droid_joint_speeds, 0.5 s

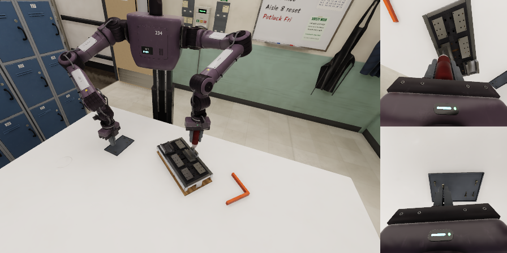R joints 57 37 -87 84 -69 -24 58, 452 -171 41, 0 0 -100, -96 29 0, 2. L joints 104 48 -126 94 -64 7 -31, 502 290 191, 1 0 -100, 24 -97 0, 33. Torso joints 816. Base. Camera 1137 272 753, -79 -2 -61, -9 99 9

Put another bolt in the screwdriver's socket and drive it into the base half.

[0.00, 0.00, 0.00, 0.00, 0.00, 0.00, 0.00, 1.00, -0.01, 0.00, 0.00, 0.00, 0.01, 0.00, 0.00, 0.79, 0.000, 0.000, 0.000, 0.000]
